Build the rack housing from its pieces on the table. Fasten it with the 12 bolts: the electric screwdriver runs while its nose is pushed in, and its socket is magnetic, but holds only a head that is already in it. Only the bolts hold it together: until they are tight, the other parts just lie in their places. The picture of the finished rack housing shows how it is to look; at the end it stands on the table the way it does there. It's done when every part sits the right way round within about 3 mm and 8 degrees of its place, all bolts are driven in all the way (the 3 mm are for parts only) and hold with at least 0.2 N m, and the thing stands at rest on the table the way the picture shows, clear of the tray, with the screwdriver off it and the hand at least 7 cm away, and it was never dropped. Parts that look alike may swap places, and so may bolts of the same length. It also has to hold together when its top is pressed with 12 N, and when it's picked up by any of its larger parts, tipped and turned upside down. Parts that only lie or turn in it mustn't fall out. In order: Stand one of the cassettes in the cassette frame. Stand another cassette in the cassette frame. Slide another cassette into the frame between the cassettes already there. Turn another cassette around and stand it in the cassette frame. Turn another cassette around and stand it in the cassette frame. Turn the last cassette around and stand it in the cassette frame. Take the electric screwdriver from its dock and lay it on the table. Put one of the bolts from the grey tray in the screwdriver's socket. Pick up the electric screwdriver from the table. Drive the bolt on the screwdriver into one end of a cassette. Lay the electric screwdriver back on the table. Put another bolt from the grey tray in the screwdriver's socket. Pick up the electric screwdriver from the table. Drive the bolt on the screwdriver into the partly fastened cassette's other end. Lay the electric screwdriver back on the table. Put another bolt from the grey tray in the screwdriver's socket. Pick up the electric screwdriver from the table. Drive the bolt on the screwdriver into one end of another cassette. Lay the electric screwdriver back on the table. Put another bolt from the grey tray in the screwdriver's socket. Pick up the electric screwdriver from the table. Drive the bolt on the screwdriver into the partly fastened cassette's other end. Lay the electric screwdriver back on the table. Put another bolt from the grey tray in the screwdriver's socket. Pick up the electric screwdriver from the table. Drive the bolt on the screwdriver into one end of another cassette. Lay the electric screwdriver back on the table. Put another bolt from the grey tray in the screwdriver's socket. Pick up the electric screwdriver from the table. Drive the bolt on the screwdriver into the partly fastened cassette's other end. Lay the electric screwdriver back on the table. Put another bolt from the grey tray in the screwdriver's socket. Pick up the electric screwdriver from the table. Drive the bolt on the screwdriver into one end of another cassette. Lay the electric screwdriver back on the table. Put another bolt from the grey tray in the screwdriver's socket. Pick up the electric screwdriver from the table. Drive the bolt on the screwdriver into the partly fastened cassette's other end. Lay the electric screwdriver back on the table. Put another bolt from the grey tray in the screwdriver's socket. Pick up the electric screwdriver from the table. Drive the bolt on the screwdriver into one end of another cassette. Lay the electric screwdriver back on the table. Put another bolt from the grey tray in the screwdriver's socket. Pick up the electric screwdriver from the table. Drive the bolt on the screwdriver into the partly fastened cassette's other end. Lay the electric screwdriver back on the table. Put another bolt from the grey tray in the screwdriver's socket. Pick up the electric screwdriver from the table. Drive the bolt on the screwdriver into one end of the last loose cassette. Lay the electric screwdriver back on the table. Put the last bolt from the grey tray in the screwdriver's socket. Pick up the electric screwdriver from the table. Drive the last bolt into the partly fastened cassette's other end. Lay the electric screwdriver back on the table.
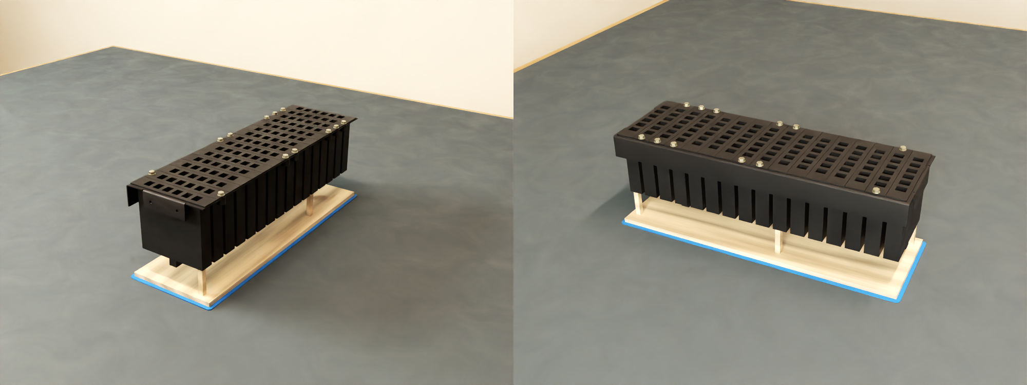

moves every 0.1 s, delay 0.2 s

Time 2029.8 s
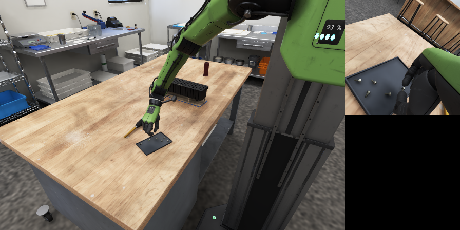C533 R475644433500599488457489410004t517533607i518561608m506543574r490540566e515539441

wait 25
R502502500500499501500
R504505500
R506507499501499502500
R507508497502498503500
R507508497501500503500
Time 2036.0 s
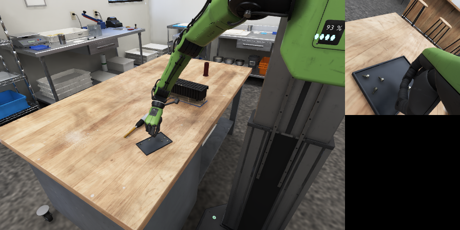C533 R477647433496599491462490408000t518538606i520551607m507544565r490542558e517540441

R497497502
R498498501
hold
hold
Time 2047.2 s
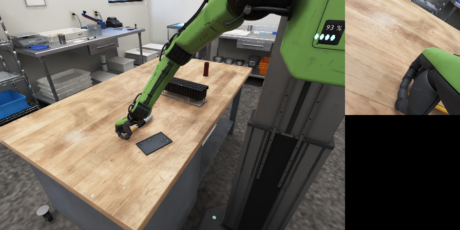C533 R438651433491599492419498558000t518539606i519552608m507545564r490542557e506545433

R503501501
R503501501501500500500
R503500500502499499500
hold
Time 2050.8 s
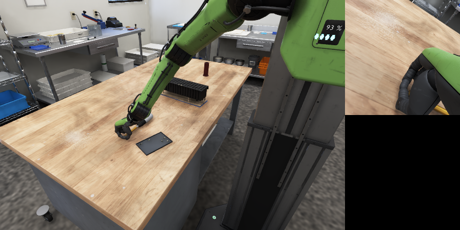C533 R438652434492600495417496555000t517540606i520550608m507545564r490542557e506546432

R502489503498501501500t500492500i498512500m500499508r500498507
R504488505498502501500m500500506r500499506
R505488507498502500500t500496500m500500504r500500503
R505489508499502500500
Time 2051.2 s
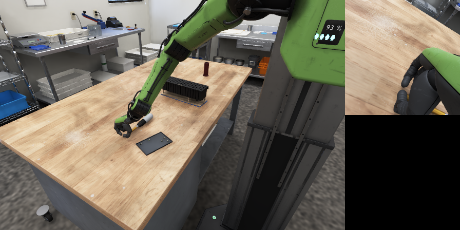C533 R438648434491599493418497557003t518534606i518560607m507543572r490540564e505542434

R505491509499502500500
R506492510499503500500
R506494509
R505496507500502500500
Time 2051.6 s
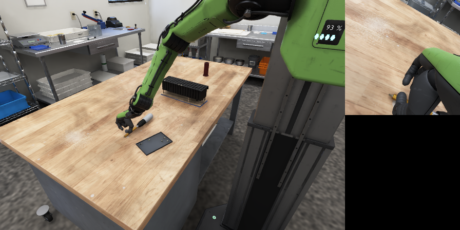C533 R440643438491599491419498559007t518531606i518563608m507543575r490540566e503535438

R503497505499501500500
R502497504
R501498502500500500500
R501500500
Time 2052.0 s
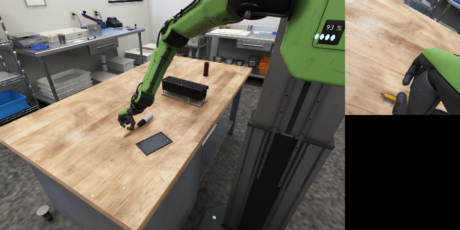C533 R442642441491599491421499561007t518531606i518563608m507543575r490540566e502531439

hold
hold
hold
hold
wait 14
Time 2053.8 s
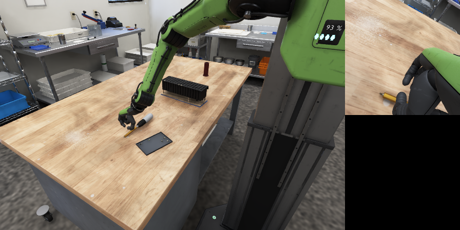C533 R442641441492599491421499561007t518531606i518563608m507543575r490540566e502531439

hold
hold
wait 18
Rt500500501i500501502
Rt500495506i499507509m499501508
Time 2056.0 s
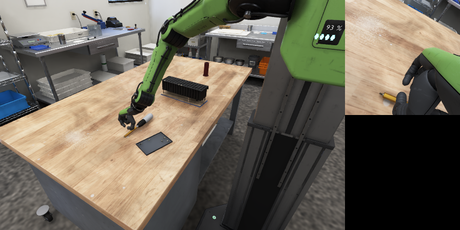C533 R442641441492599491421499561007t518531606i518563608m507543575r490540566e502531439

Rt500484516i498521517m498508528
Rt500470517i503535514m499535545
Rt499467511i504532506m500557540
Rt499475502i505517500m501547520
Rt498487498i505507499m502531504
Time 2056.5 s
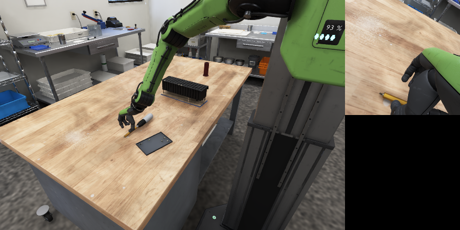C533 R442641441492599491421499561039t518515622i517586625m505552605r490540566e502531439

Rt498494498i503503499
hold
hold
hold
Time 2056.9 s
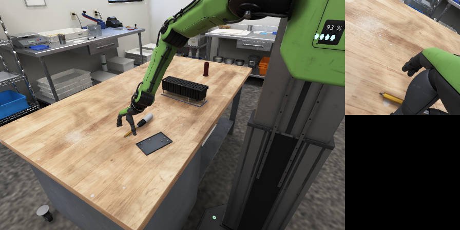C533 R442641441492599491421499561096t516490624i523605624m506604626r490540566e502531439

hold
hold
hold
hold
hold
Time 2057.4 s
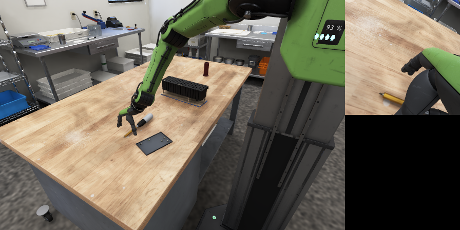C533 R442641441492599491421499561096t515488623i523602625m506606626r490540566e502531439

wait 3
R500499499t500508501i501499500m500497500
R497498492499498500500t500516501i501490500m500489500
R493497483498495499500t500516501m500489500
R489494471496491499500t500513500i500494499m500489500
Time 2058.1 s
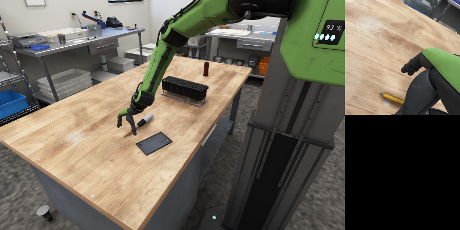C533 R442641441492599491421499561094t515493624i524600626m506604626r490540566e502531439

R486491462495488499500i500492499m500488500
R484489458495487499500t500507500i500489500m500488500
R484490458494487499500t500503500i500496500m500494500
R484490458494486500500t500508500i500501500m500500499r500500499
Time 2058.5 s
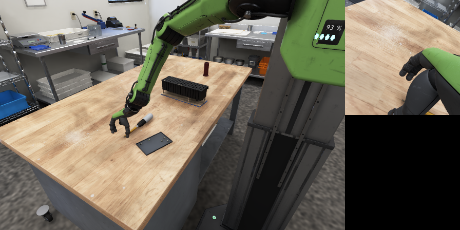C533 R437638427495599484413503549064t515509624i524588626m506588626r490540566e498528438

R486491457494486500500t500510500i500501500m500500499r500500497
R487489456494486500500
R488488456494486501500i500497500m500498500r500500497
R489487455494486501500t500494500i500495500m500496501r500500503
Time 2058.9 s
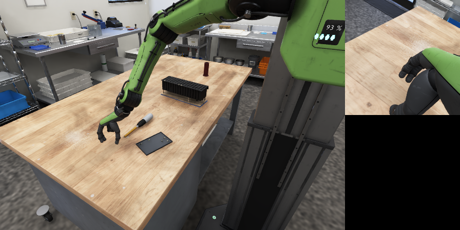C533 R431634408499597475405507530052t515518624i524585626m506584625r490540564e492526435

R491487456494486502500r500500503
R493488461495488502500
R496491467495490502500
R497493475496492502500
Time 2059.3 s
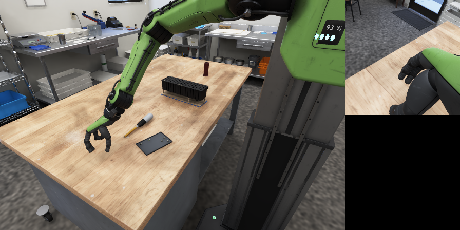C533 R426628389503594467401506508051t515515624i524580626m506581626r490540566e488525431

R498495483497495501500
R498498491498497501500
hold
R500500500
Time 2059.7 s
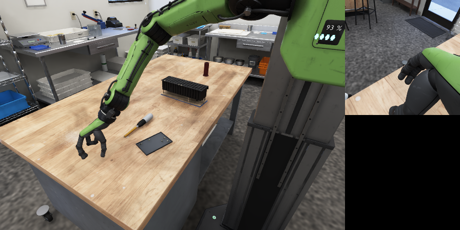C533 R425625380505593463400504498052t515514624i524580626m506580626r490540566e486526429

hold
hold
R500500501 B500500497
R500501505500501499500 B500500488
R499503514501503499500 B500500474
